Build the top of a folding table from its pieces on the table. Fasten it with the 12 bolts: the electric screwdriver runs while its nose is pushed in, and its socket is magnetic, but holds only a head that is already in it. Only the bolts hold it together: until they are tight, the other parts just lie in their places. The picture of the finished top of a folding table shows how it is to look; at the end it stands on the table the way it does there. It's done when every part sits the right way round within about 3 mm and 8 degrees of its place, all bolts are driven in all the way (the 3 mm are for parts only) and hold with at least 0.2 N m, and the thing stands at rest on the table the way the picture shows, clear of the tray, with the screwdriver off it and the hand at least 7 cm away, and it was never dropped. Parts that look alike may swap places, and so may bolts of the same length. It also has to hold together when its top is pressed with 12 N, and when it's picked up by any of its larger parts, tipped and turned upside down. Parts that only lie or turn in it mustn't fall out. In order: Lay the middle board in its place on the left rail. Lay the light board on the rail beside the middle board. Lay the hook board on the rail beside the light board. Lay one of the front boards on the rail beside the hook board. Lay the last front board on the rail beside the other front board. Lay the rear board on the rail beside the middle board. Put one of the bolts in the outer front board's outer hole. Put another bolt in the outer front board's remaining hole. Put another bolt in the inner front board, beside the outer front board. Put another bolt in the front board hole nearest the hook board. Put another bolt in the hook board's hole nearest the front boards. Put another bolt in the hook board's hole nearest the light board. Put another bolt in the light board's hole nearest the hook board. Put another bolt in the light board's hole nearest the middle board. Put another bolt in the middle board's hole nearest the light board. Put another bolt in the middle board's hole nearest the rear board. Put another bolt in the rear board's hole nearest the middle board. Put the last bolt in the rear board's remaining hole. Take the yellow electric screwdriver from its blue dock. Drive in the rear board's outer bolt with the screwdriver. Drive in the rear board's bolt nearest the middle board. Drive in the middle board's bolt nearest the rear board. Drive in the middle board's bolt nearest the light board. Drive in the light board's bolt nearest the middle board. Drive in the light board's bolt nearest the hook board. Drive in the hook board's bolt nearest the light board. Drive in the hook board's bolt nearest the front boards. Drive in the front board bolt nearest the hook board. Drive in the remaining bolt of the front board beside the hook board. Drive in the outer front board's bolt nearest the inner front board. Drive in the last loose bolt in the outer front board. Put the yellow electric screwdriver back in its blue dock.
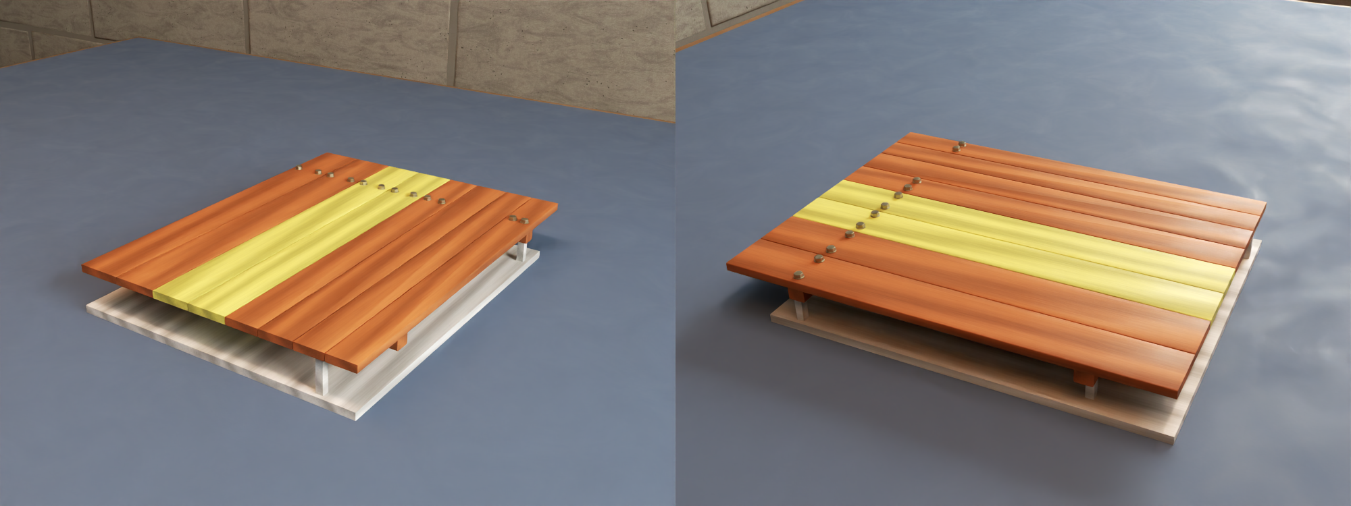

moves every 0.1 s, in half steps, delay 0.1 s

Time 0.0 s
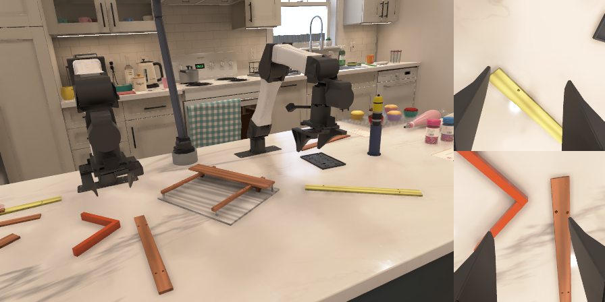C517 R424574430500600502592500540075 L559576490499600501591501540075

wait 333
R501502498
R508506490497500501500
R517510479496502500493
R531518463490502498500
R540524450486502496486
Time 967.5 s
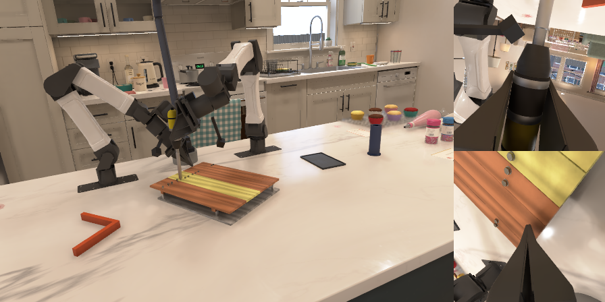C517 R465586510570572500429570509000 L452555478408538493509503400032

L495476491
L498474495
L500472500
L499472502491502507500
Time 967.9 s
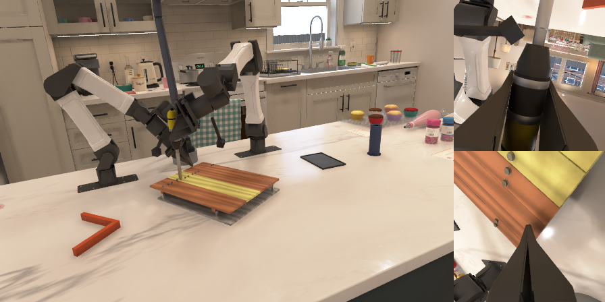C517 R465586510570572500429570509000 L452555478408539494508503400032

L501472503
L498474506
L492474503
L493476501
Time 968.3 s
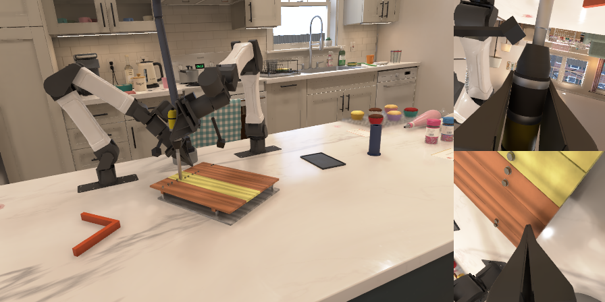C517 R465586510570572500429570509000 L452555479408538493508502400032

L492478499494502504500
L490478498
L492478494
L496478494496502505500
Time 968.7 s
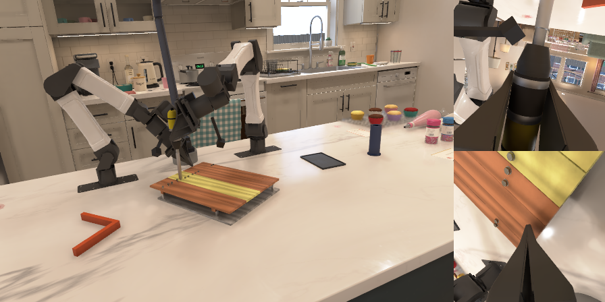C517 R465586510570572500429570509000 L452555479408539493509502400032

L498480495
L500484500496502505500
L503490503499502502500
L506504507503500499500
L508516508509498495500
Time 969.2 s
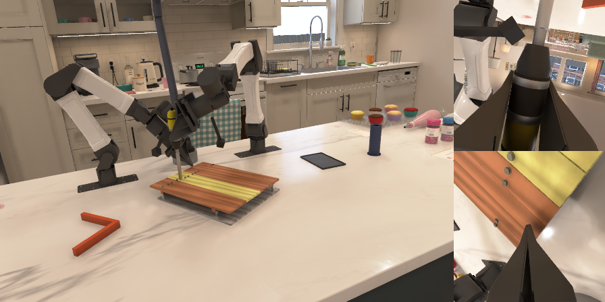C517 R465586510570572500429570509000 L452555478408539493509502400032

L510522508511496494500
L514528508512496492500
hold
hold
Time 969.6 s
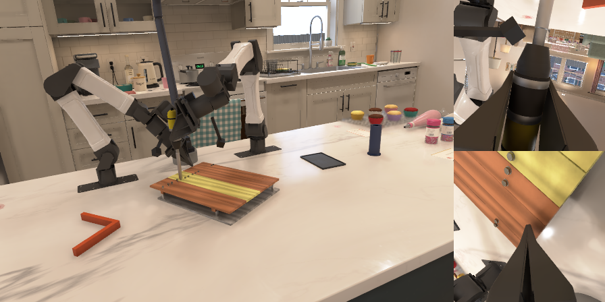C517 R465586510570572500429570509000 L453555479408539493509502400032

hold
hold
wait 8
L512538512515494489500
L514552514519494486500
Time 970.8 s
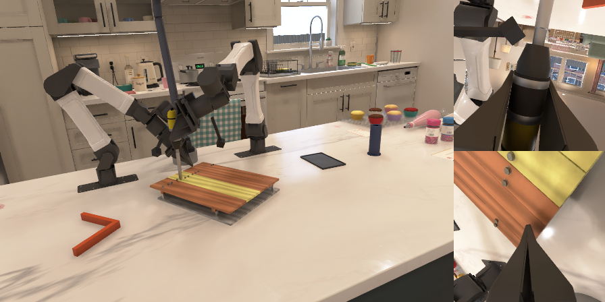C517 R465586510570572500429570509000 L452555479408539493508502400032

L522566516523492481500
L526580520527490477500
L531588524532490474500
L537594526535488473500
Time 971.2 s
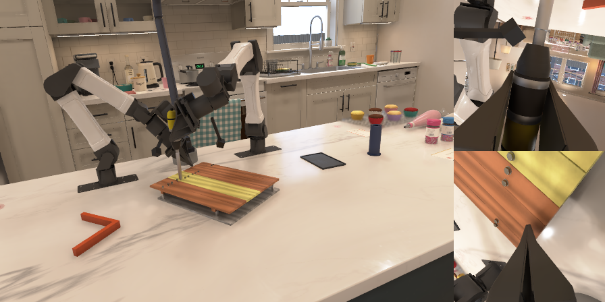C517 R465586510570572500429570509000 L452556479409540493508502400032

L533598529
L533598529535488473500
L533598529
hold
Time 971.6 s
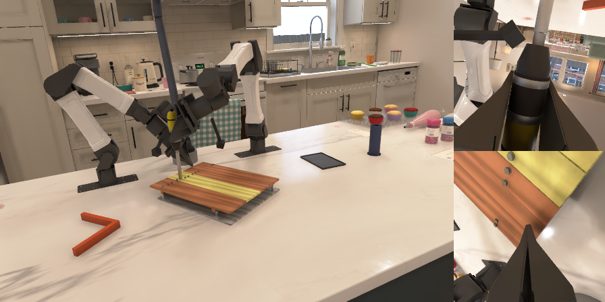C517 R465586510570572500429570509000 L452556479409540493508502400032

L534600527
hold
L534600527
L532602526
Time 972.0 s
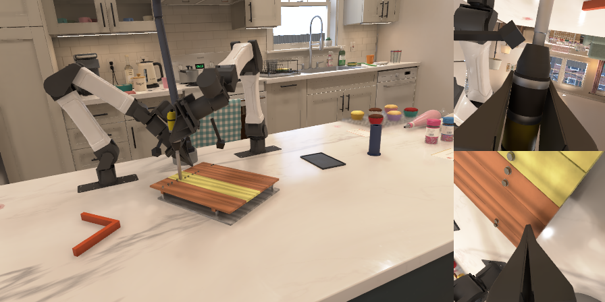C517 R465586510570572500429570509000 L452557479409540493508502400032

hold
L534604527
hold
L534606527538488472500
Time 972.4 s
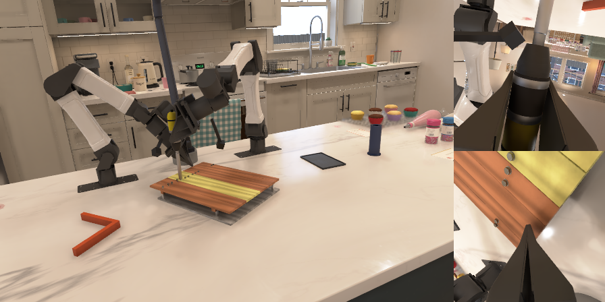C517 R465586510570572500429570509000 L452557479409540493508502400032

hold
L532606528
hold
hold
